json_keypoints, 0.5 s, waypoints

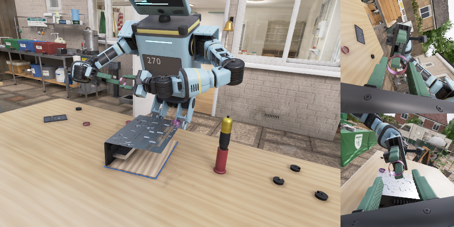R 490 -42 264, 0 100 -3, 86 1 51, 54. L 489 22 263, 0 -100 -4, -53 -3 85, 36. Base. Camera 1269 638 480, -85 -41 -35, -45 89 5
{"right": {"points": [490.1, -162.2, 268.0, 458.5, -42.8, 245.5, 522.1, -41.8, 283.2]}, "left": {"points": [489.2, 141.6, 268.5, 473.8, 20.7, 287.3, 503.3, 22.6, 239.6]}, "base": [0.0, 0.0, 0.000]}

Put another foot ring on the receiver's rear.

{"right": {"points": [490.2, -157.2, 265.5, 458.3, -37.2, 246.7, 522.3, -37.1, 283.7]}, "left": {"points": [488.8, 124.6, 264.3, 483.1, 4.7, 273.6, 493.8, 4.6, 255.2]}}
